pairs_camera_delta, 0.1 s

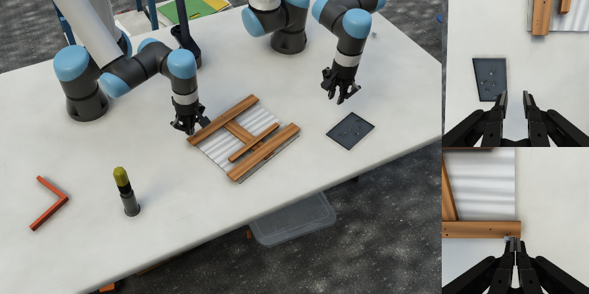R -101 -59 1325, 1 61 79, -73 54 -41, 2. L 375 -168 1331, 2 62 78, -68 -57 46, 27. Camera 1073, -1 -62 -78

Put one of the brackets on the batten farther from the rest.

R: position x=+3 y=+5 z=+6 rotation rx=+0.1 ry=+0.0 rz=-0.4 grip=-2 | L: position x=+0 y=+0 z=+0 rotation rx=+0.0 ry=-0.1 rz=+0.1
